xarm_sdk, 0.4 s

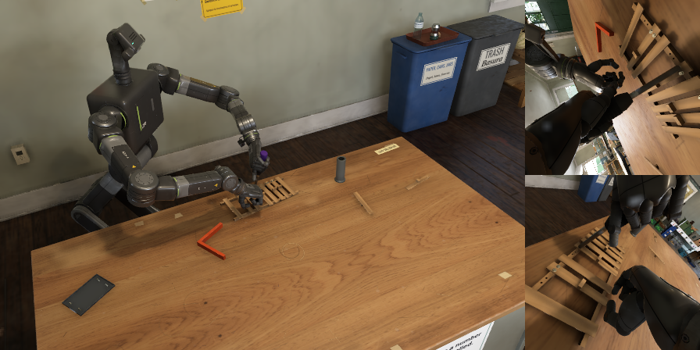R 547 -135 802, -1 0 -100, 68 74 0, 3, tips 18 34 106, 18 60 107, 6 43 75, -10 40 66, -21 39 59. L 605 -19 902, 84 -8 -53, 22 95 21, 0, tips 63 -97 79, 21 -30 72, 5 -27 62, -11 -25 57, -29 -45 74. Base. Camera 1017 -1468 2001, -24 77 -59, 96 27 -5
right.set_servo_cartesian([546.8, -134.6, 802.2, -179.7, -0.3, 137.4])
right.set_gripper_position(29)
right.move_thumb(17.7, 33.5, 106.4)
right.move_index(18.4, 60.2, 107.5)
right.move_middle(6.5, 43.3, 74.6)
right.move_ring(-9.7, 40.3, 65.9)
right.move_little(-21.2, 39.2, 59.3)
left.set_servo_cartesian([604.7, -18.7, 902.4, 158.8, 55.2, 149.3])
left.set_gripper_position(0)
left.move_thumb(63.2, -97.1, 78.7)
left.move_index(20.7, -29.6, 72.4)
left.move_middle(4.7, -27.1, 62.2)
left.move_ring(-11.2, -25.2, 57.5)
left.move_little(-28.9, -45.2, 74.2)
base.move(0.0, 0.0, 0.0)

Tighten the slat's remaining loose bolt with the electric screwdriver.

right.set_servo_cartesian([547.0, -135.2, 802.0, -179.7, -0.3, 137.4])
right.set_gripper_position(30)
right.move_thumb(17.8, 33.6, 106.5)
right.move_middle(6.5, 43.4, 74.7)
right.move_ring(-9.7, 40.3, 65.2)
right.move_little(-21.1, 39.2, 59.4)
left.set_servo_cartesian([624.1, -33.5, 880.6, 156.7, 43.6, 147.6])
left.move_thumb(64.2, -96.0, 79.8)
left.move_index(21.0, -29.7, 70.6)
left.move_middle(5.1, -28.5, 62.0)
left.move_ring(-11.0, -26.0, 56.1)
left.move_little(-28.9, -45.1, 74.0)
base.move(-0.2, 0.0, 0.0)
